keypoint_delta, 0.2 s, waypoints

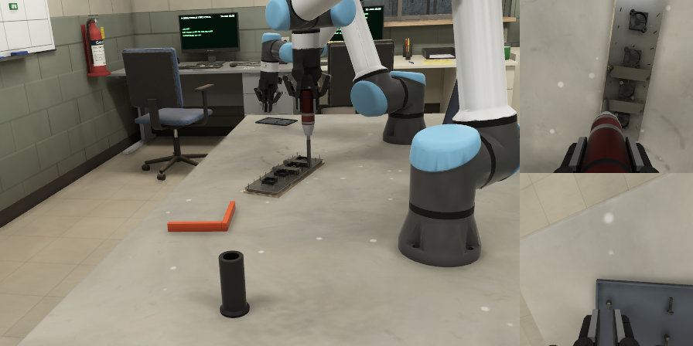R 12 403 2149, -10 99 6, 85 12 -52, 12. L 119 262 1418, 1 100 1, -94 0 35, 36. Camera 463, -2 31 95, 100 5 0

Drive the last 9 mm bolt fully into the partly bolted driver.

R500500500500500499500500499 L500499500509500497491500503
